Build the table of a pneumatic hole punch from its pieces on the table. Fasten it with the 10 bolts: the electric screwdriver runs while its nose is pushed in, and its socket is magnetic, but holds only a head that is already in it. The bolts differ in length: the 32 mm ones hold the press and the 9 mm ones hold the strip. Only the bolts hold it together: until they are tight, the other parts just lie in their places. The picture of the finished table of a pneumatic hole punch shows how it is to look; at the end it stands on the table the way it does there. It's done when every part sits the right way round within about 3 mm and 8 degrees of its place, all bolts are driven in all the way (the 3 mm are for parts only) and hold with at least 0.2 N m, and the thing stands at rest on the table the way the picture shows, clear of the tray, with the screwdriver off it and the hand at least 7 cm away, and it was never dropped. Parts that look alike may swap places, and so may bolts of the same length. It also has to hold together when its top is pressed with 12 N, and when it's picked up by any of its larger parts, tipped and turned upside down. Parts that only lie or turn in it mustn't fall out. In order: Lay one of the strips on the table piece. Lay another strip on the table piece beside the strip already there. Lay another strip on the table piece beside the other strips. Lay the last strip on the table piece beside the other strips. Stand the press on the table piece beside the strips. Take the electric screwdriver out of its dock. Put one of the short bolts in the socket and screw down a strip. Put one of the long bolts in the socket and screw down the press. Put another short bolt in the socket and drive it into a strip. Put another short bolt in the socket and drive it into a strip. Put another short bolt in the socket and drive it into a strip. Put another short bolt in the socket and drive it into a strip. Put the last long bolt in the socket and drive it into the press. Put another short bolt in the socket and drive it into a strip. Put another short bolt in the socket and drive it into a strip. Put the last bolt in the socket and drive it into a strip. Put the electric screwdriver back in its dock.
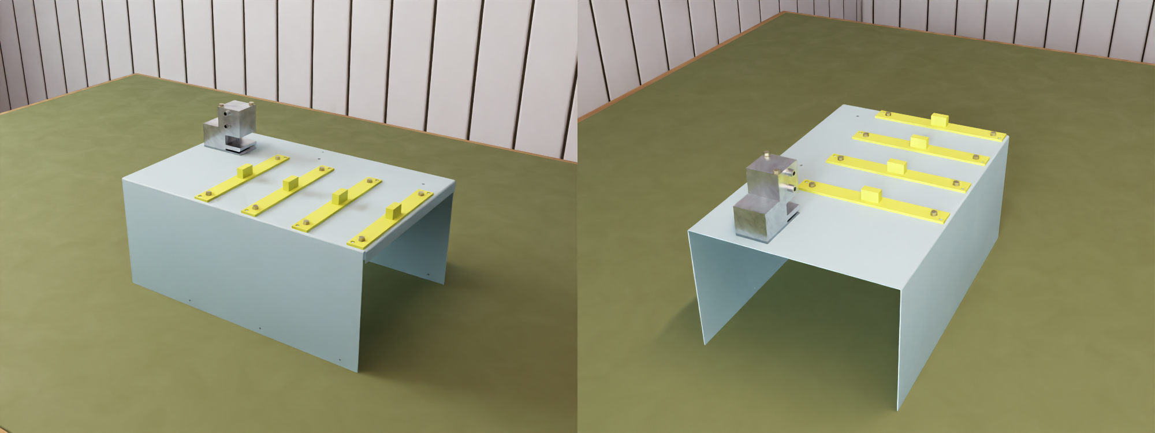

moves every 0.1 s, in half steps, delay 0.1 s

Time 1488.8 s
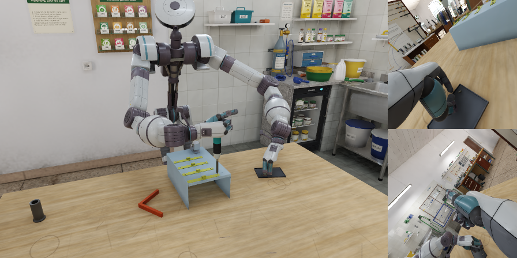C522 R538592516560500580580498440000t584618598i532548580m507549583e423613583 L596680551494600495542507590000t524455633i527428635m509446593e622591682

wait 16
R498498502
hold
R496500502
R496502502
R498504500
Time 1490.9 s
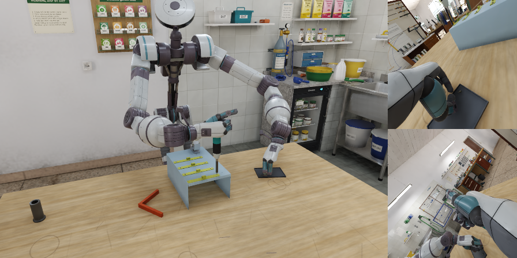C522 R538592516560500580580498440000t584618598i532548580m507549583e423613583 L596680551494600495542507590000t524455633i527428635m509446593e622591682

R500502500
R500502500
hold
hold
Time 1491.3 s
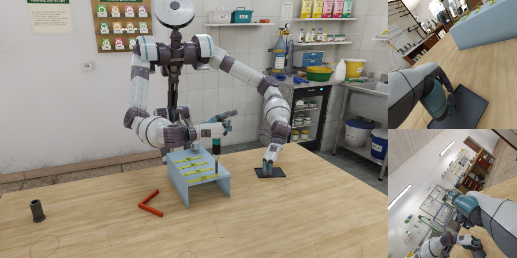C522 R537593516560500580580498440000t584618598i532548580m507549583e423614583 L596680551494600495542507590000t524455633i527428635m509446593e622591682

R500500500
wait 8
R500498500
R500496500
R500494500
R500490500
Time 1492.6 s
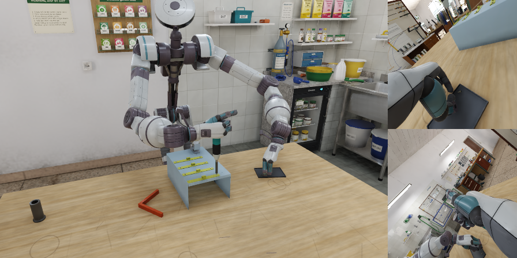C522 R537593516560501580580499440000t584618598i532548580m507549583e423614583 L596680551494600495542507590000t524455633i527428635m509446593e622591682

hold
R500492502
hold
hold
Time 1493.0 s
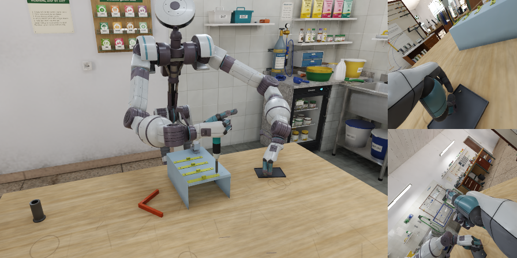C522 R538592516560500580580498440000t584618598i532548580m507549583e423613583 L596680551494600495542507590000t524455633i527428635m509446593e622591682

hold
hold
hold
hold
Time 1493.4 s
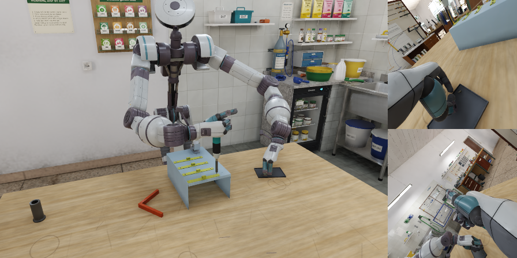C522 R537591516560500580580498440000t584618598i532548580m507549583e423613583 L596680551494600495542507590000t524455633i527428635m509446593e622591682

hold
hold
hold
hold
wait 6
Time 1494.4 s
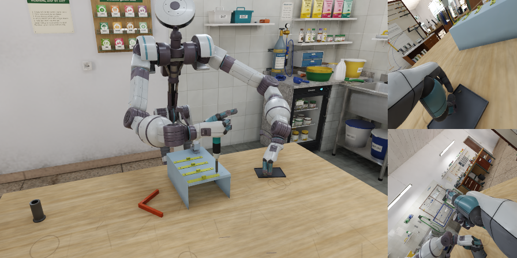C522 R537591516560500580580498440000t584618598i532548580m507549583e423613583 L596680551494600495542507590000t524455633i527428635m509446593e622591682

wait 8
R500500500
R500502498
R500504498
hold
R500502500
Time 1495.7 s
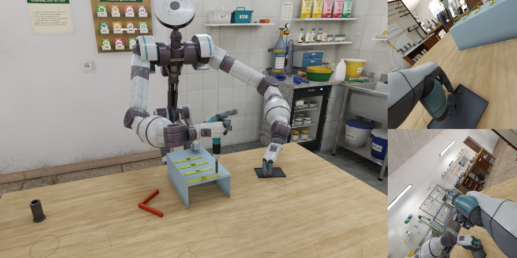C522 R538592516560500580580498440000t584618598i532548580m507549583e423613583 L596680551494600495542507590000t524455633i527428635m509446593e622591682

R500502502
R500502502
R500502502
R500500500
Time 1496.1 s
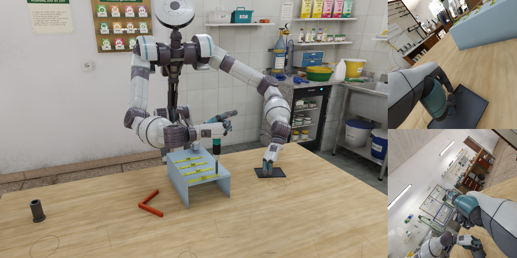C522 R538593516560500580580498440000t584618598i532548580m507549583e423614583 L596680551494600495542507590000t524455633i527428635m509446593e622591682

hold
hold
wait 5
R500502500
R500506500
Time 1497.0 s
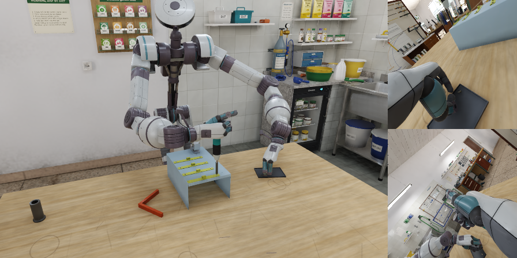C522 R538593516560500580580498440000t584618598i532548580m507549583e423614583 L596680551494600495542507590000t524455633i527428635m509446593e622591682

R500506502
R500504502
R500504500
R500506500
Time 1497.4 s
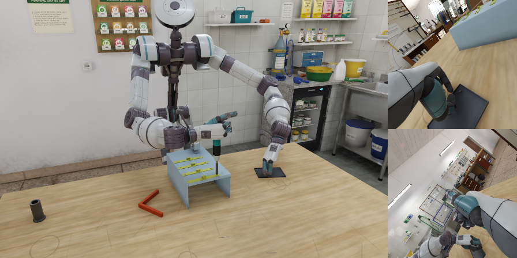C522 R538594516560501580580498440000t584618598i532548580m507549583e423614583 L596680551494600495542507590000t524455633i527428635m509446593e622591682

R500508500
hold
R500506498
hold
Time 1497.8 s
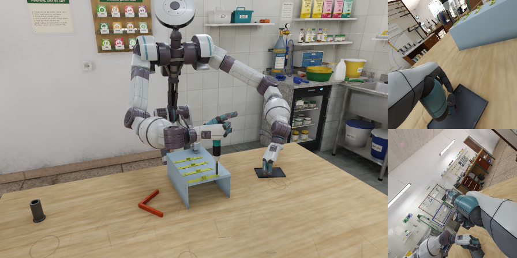C522 R538595517560502580580498440000t584618598i533548580m507549583e423614583 L596680551494600495542507590000t524455633i527428635m509446593e622591682

R500506498
hold
R500506498
R500506498
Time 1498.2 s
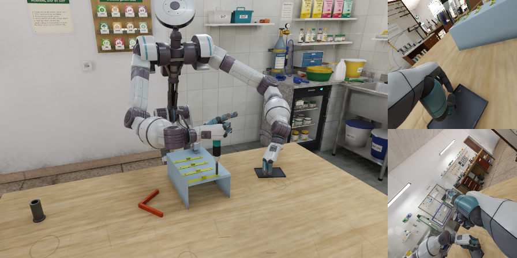C522 R538595516560502580580498440000t584618598i533548580m507549583e423614583 L596680551494600495542507590000t524455633i527428635m509446593e622591682

hold
R500508500
hold
hold
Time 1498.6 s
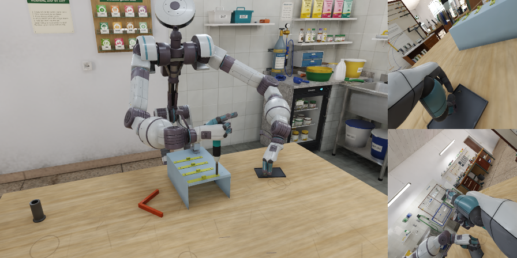C522 R538595517560502580580498440000t584618598i533548580m507549583e423614583 L596680551494600495542507590000t524455633i527428635m509446593e622591682

hold
hold
R498506498
R498508498
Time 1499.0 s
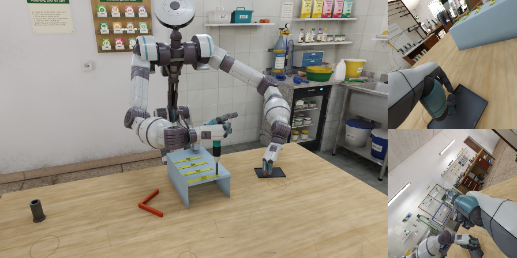C522 R538595517560502580580498440000t584618598i533548580m507549583e423614583 L596680551494600495542507590000t524455633i527428635m509446593e622591682

hold
hold
hold
hold
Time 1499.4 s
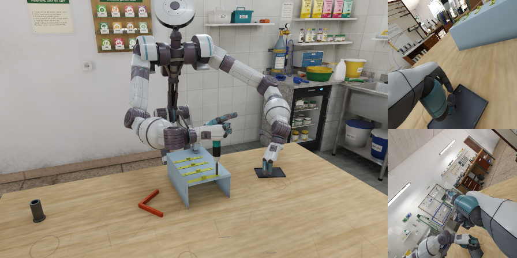C522 R538596517560502580580498440000t584618598i533548580m507549583e423614583 L596680551494600495542507590000t524455633i527428635m509446593e622591682

R500508498
hold
hold
hold
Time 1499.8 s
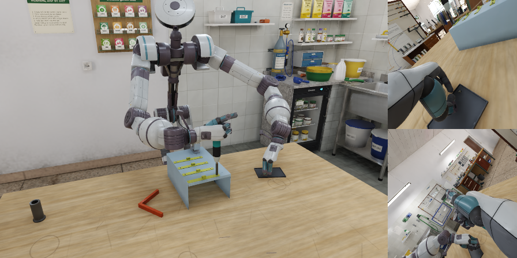C522 R538596517560502580580498440000t584618598i533548580m507549583e423614583 L596680551494600495542507590000t524455633i527428635m509446593e622591682

hold
R500508498
hold
hold
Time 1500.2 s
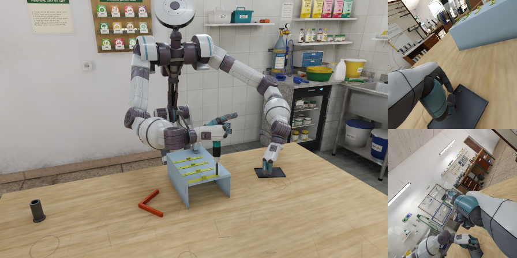C522 R538596516560502580580498440000t584618598i533548580m507549583e423614583 L596680551494600495542507590000t524455633i527428635m509446593e622591682

hold
R500508498
hold
hold
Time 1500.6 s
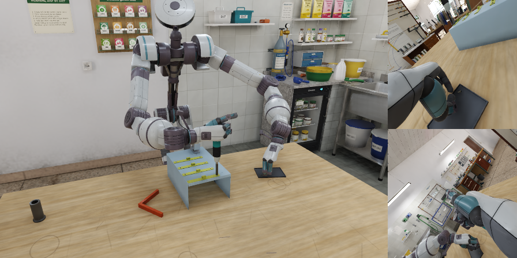C522 R538596516560502580580498440000t584618598i533548580m507549583e424614583 L596680551494600495542507590000t524455633i527428635m509446593e622591682

hold
R498508498i500502494m500503492
hold
hold
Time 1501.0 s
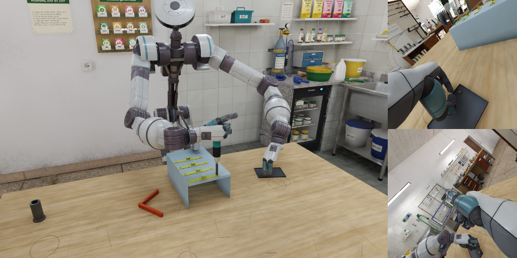C522 R538596516560503580580498440000t584618598i533548579m507548582e424614583 L596680551494600495542507590000t524455633i527428635m509446593e622591682

Ri499502493
hold
Re607544552
R500508498
hold
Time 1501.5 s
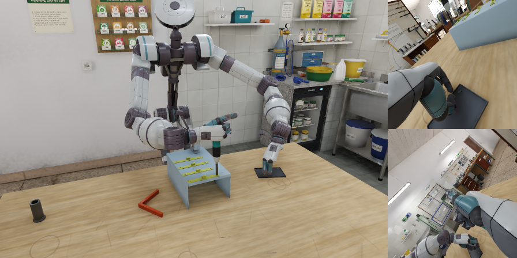C522 R537596516560503580580497440000t584618598i533548579m507548582e427616585 L596679551494600495542507590000t524455633i527428635m509446593e622591682

R502508500
hold
R498508496m500504492
R500510498
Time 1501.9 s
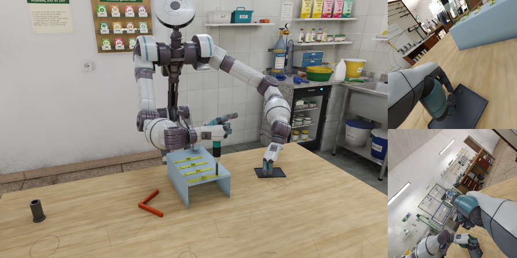C522 R538596517560503580580498440000t584618598i533547578m507547582e437619589 L596680551494600495542507590000t524455633i527428635m509446593e622591682

R502508500
hold
hold
hold
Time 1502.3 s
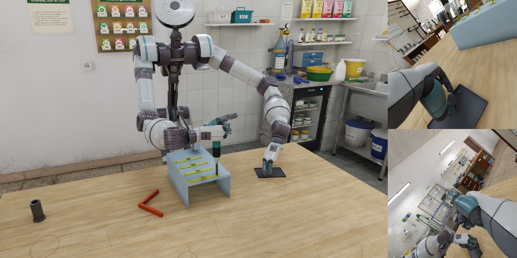C522 R538596517560503580580498440000t584618598i533547578m507548582e436619589 L596680551494600495542507590000t524455633i527428635m509446593e622591682

hold
hold
hold
hold
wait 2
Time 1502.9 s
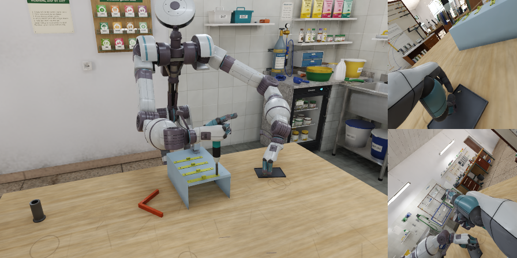C522 R537596516561503580580498440000t584618598i533547578m507548582e436619589 L596680551494600495542507590000t524455633i527428635m509446593e622591682

hold
hold
hold
hold
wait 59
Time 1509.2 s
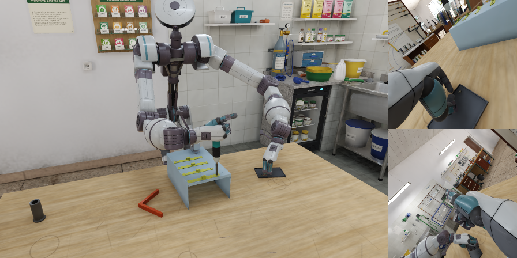C522 R537596516561503580580498439000t584618598i533547578m507548582e436619589 L596679551494600495542507590000t524455633i527428635m509446593e622591682

L498502500
R500506500 L496502500
R500500500 L488502501500498500500
R500494500 L480502505500496500500
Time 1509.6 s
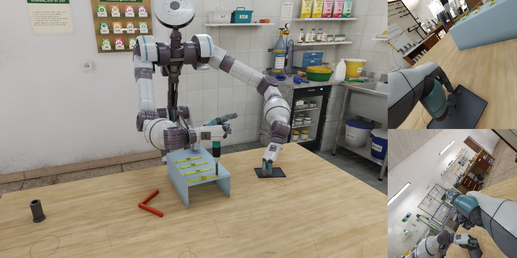C522 R537596517561503580580498440000t584618598i533547578m507548582e436619589 L595680551494600495542507591000t524455633i527428635m509446593e622591682

R500484500 L474504506500496500500e504494504
R500474502e490498495 L476508507500496500500
R500464502e483492491 L484510503
R500466502500500500500e479488487 L492512504
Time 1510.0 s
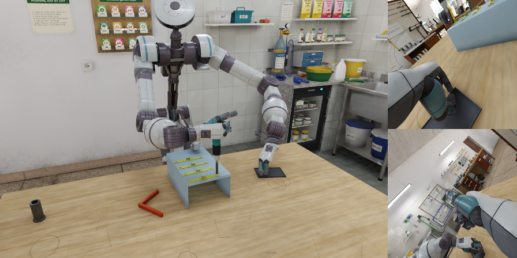C522 R537593516560501580580498440000t584618598i532547578m506548582e436619589 L591681552494600494539507592000t524455633i527428635m509446593e623590683

R498480502 L498510504500508500500
R500494500 L502508504500520500500
L506504504500534500500
L506502502500548500500
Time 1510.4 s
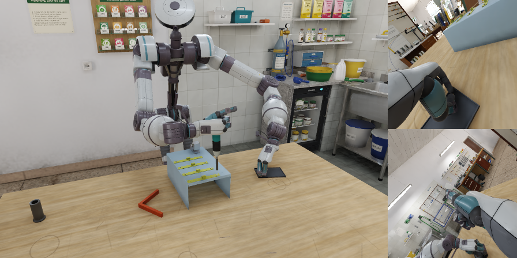C522 R537589517561500580580499439000t584618598i532547578m506548582e433618588 L590682552494600495547507588000t524455633i527428635m509446593e622591682

L506502502502556500500
L506502502502558500500
L504500502502558502500e473508442
L504500500502558502500
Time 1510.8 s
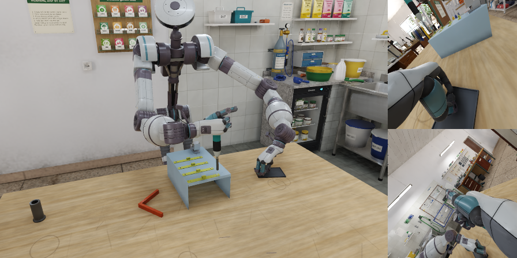C522 R537589517561500580580499439000t584618598i532547578m506548582e433618588 L592682553493600497576507564000t524455633i527428635m509446593e618595676

L504500498502558500500
L504500498502558498500
L504498498502552498500
L504498498502542500500
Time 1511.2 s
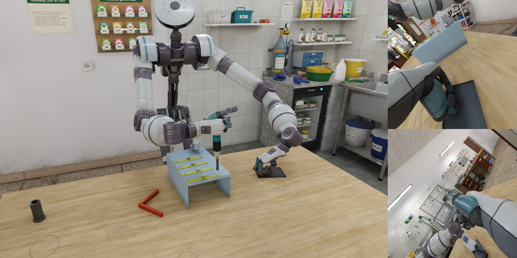C522 R537589517560500580580499440000t584618598i532547578m506548582e433618588 L592682553492600500595508529000t524455633i527428635m509446593e612595663

L504494498502528500500
L504488494502514498500
R500498502 L507486484e490482471
L506490474502502498500
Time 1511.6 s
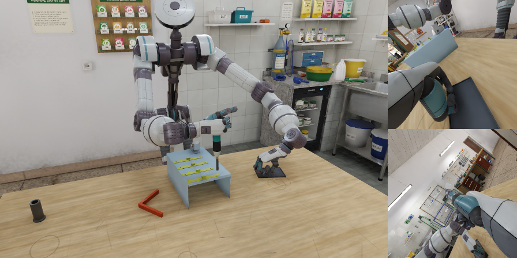C522 R537589517560500580580499440000t584618598i532547578m506548582e433618588 L593680552492600501599508513000t524455633i527428635m509446593e607594654

L506496474
L503502482
L502502492
hold
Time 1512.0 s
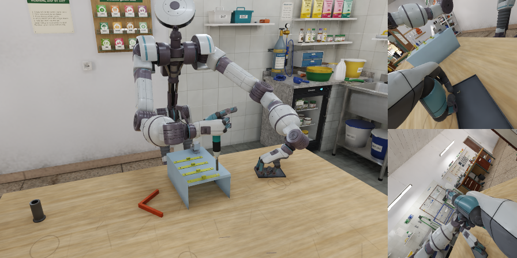C522 R537589516561500580580499439000t584618598i532547578m506548582e433618588 L594680548492600502599507512000t524455633i527428635m509446593e604592647

hold
hold
hold
hold
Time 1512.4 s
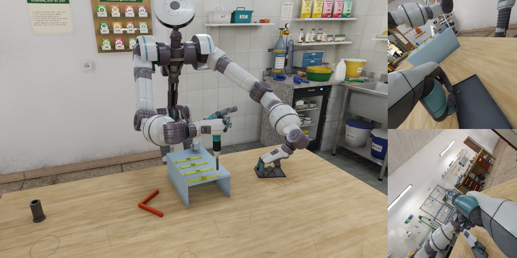C522 R537589517561500580580499440000t584618598i532547578m506548582e433618588 L594680548493600502599507512000t524455633i527428635m509446593e603592647

hold
hold
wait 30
L500500500500498500500
L500500500500496500500
